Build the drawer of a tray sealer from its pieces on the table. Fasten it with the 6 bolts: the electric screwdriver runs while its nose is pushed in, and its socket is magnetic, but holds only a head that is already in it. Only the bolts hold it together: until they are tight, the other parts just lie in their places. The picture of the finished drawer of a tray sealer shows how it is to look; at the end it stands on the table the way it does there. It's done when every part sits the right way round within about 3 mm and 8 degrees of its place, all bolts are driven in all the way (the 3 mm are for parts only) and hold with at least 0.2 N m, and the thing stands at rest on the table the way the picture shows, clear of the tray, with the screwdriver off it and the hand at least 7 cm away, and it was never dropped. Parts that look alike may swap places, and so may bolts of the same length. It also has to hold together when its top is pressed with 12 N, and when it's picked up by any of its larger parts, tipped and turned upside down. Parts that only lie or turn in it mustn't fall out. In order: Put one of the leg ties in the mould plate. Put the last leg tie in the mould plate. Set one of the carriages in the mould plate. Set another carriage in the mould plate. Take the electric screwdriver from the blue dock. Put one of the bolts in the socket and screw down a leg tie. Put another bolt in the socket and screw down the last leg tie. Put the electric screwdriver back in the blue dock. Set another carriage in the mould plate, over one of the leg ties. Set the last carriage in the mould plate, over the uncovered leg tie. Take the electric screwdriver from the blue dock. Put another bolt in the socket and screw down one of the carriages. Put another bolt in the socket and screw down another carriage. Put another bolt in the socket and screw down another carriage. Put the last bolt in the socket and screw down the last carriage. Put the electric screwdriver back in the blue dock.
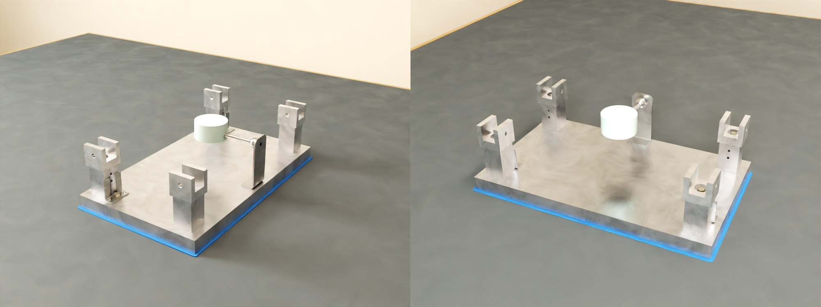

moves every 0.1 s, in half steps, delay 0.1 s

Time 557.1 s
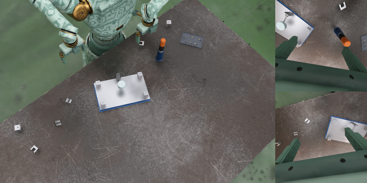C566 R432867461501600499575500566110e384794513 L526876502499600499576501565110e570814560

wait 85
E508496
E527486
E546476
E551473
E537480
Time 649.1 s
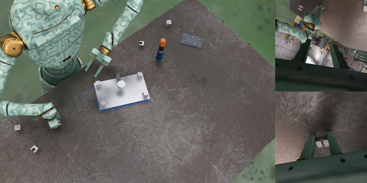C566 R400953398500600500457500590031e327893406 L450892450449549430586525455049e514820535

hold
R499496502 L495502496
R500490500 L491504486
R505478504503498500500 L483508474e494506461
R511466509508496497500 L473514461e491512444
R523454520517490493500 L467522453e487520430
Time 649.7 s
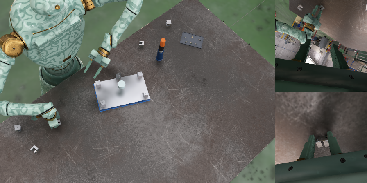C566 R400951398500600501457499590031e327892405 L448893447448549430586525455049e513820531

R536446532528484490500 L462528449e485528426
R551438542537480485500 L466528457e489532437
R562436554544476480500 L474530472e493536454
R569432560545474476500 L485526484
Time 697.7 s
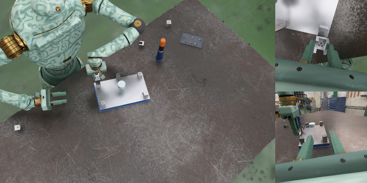C566 R420912425598504517518482403040e297900437 L459931466501600500403501474030e514863511

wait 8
L501500496
L501504490
L502508483
L506514478
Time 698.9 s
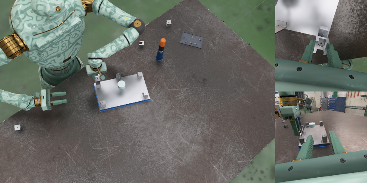C566 R420911425598504517518482403040e297900437 L459932465501600500403501474030e514863510

L506514481
L502512489
L500510497
L500510500
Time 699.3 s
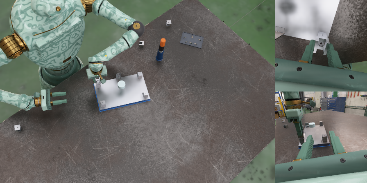C566 R420912425598505517518482403040e297900437 L460935461501600500403501474030e513866508

L500508500
L500506500
R500500500 L499508502
L499508502500500500500
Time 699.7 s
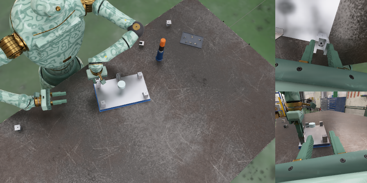C566 R420911425598504517518482403040e297900437 L460936461501600500403501474030e513867508

L499510502
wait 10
L499508502
L499506502
hold
L499504502
L497504503
hold
L497506503
hold
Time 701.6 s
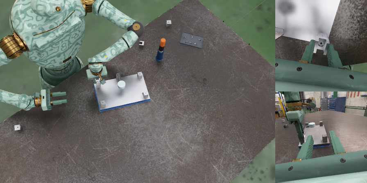C566 R420911425598504517518482403040e297900437 L460936461502600500403501474030e513867508

L497508503
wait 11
L499504502
L500502500502500501515
L501500498500500500511
hold
hold
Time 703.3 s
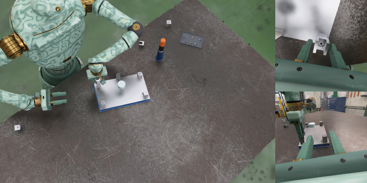C566 R420912425598504517518482403040e297900437 L460937461501600500403501474041e512867508

hold
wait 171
L499500502500500500460
hold
hold
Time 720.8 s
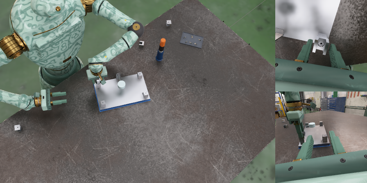C566 R420912425598504517518482403040e297900437 L460936461501600500403501474030e512867508

hold
L500498500
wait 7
L500498500
L500496500
L500490503
L496486510497500500500
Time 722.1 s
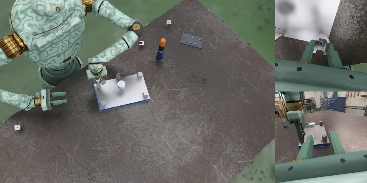C566 R420912425598504517518482403040e297900437 L460936461501600500403501474031e512867508

L497482516496500499500
L496482520493500499500
L496482520493500499500
L494486519493500499500
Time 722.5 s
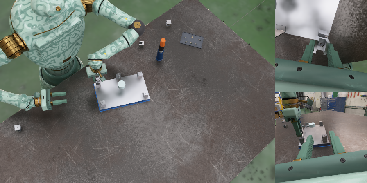C566 R420912425598504517518482403040e297900437 L460933463502600497403501474031e514865510

L495490514494502498500
L496494510
L499498504500500500500
hold
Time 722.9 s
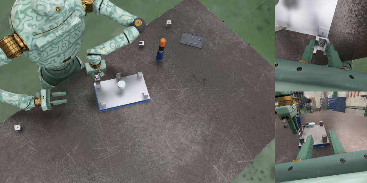C566 R420912425598504517518482403040e297900437 L459931466503600492403501475031e515863512

L500498500
hold
hold
hold
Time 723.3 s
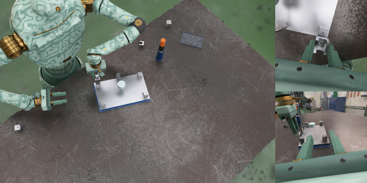C566 R420912425598504517518482403040e297900437 L459931466503600493403501475031e515863512

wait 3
L500500497
L501504490
L503508484498500499500
L504510480500500497500
L504512480500500497500
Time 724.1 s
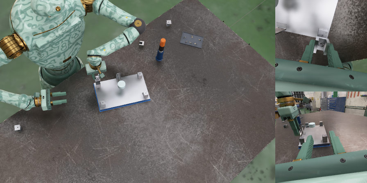C566 R420912425598504517518482403040e297900437 L459932464503600493403501475031e515864512

L505514486
L502512491
L500510497
L499508502
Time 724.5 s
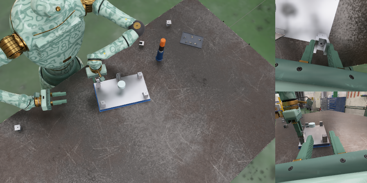C566 R420912425598505517518482403040e297900437 L460935461504600493403502475031e513867510

L499506502
L499504502
L499504502
hold
